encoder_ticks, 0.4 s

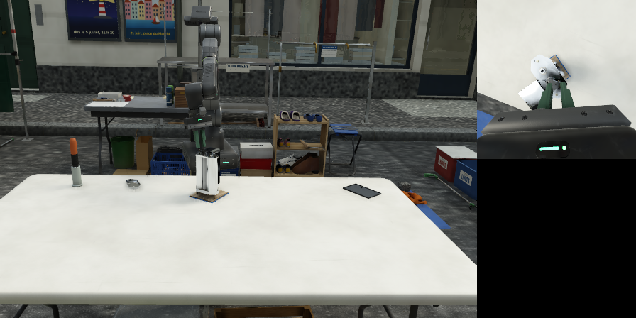R joints 12 24 94 9 53 -30, 499 -129 1000, 19 9 -98, 24 -97 -4, 15. Torso joints 445. Base. Camera 2268 -432 1518, -92 25 -31, 25 97 2
2182,2317,3118,2151,2646,1703,15,445,0,0,2048

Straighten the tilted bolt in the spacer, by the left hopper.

2247,2283,3180,2320,2519,1447,15,445,0,0,2048
